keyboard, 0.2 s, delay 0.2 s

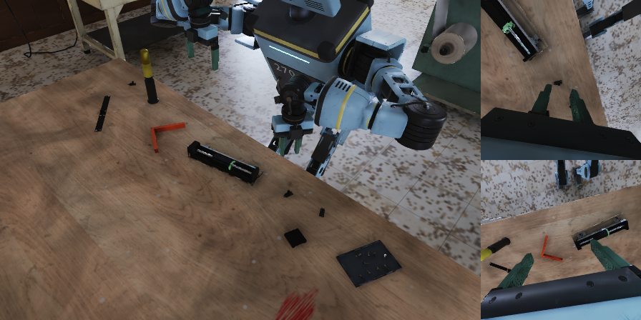R -122 574 1098, 0 100 0, 72 0 -70, 110. L 153 723 815, 1 100 0, 98 -1 17, 36. Base. Camera 879, 0 68 73, 100 -1 0

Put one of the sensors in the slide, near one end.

L> d3 f36 s14 q8 x17
